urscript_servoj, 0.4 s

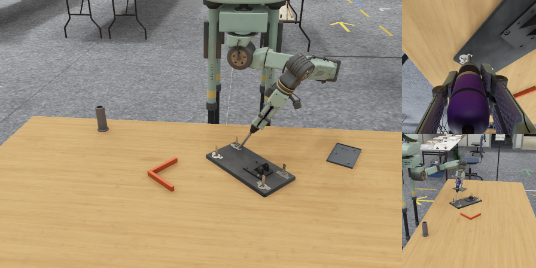R joints -79 85 72 113 -119 -98 59, 600 78 156, -13 -46 -88, 99 -16 -7, 36. Torso joints 621. Base. Camera 1823 -5 788, -86 -10 -50, -11 99 -1
servoj([-1.3794, 1.4798, 1.2604, 1.9644, -2.0837, -1.7176, 1.0221])
rq_move(179)
set_torso([0.621])
set_base([0.000, 0.000, 0.0000])

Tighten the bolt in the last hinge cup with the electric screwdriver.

servoj([-1.3780, 1.4818, 1.2529, 1.9617, -2.0896, -1.7184, 1.0203])
rq_move(213)
set_base([0.000, 0.000, 0.0001])
